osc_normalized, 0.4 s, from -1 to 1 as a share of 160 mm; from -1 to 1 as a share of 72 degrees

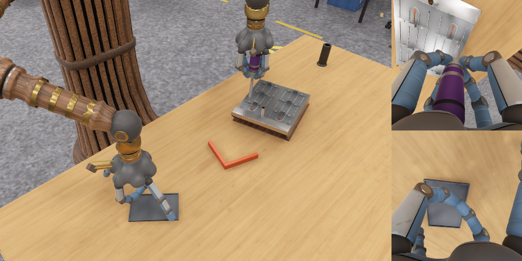R 692 -359 793, 0 -1 -100, -18 98 -1, 0, tips 0 -7 163, 133 0 167, 0 7 163, -133 0 167. L 638 220 952, 3 4 -100, -15 -99 -5, 18, tips 0 19 177, 24 0 178, 1 -18 177, -15 0 177. Base. Camera 1260 -660 1630, -53 51 -68, 69 72 0

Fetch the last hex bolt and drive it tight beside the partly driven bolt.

[0.009, 0.095, -0.007, 0.001, 0.002, -0.175, 1.00, 0.000, 0.000, 0.000, 0.000, 0.000, 0.000, 0.000, 0.000, 0.000, 0.000, 0.000, 0.000, 0.000, 0.000, 0.000, 0.000, 0.000, 0.000, 0.97, 0.000, 0.006, 0.000, 0.000, 0.000, 0.000, 0.000, 0.000, 0.000, 0.000, 0.000, 0.000, 0.000, 0.000, 0.000]
